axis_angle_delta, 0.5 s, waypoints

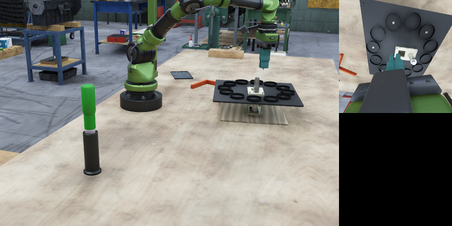R 461 102 183, 0 0 -100, 47 -88 0, 5. Camera 563 -1418 504, -28 90 -33, 95 30 1

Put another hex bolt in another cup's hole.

position: -0.9 -10.7 0.0; rotation: -0.01 0.00 1.00 55.1; gripper: 0.0
